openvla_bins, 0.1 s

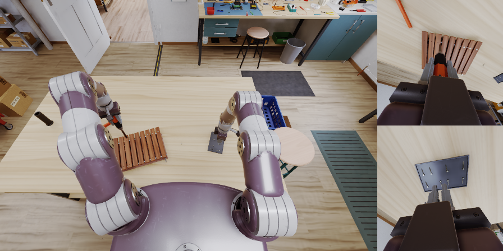R 195 89 998, -1 56 83, 23 -81 54, 12. L -390 -21 862, 1 57 82, 96 -25 16, 31. Base. Camera 1709, 0 -55 -83

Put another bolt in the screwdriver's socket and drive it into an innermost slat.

128 128 128 128 128 128 33 126 129 130 128 128 128 0 128 128 128
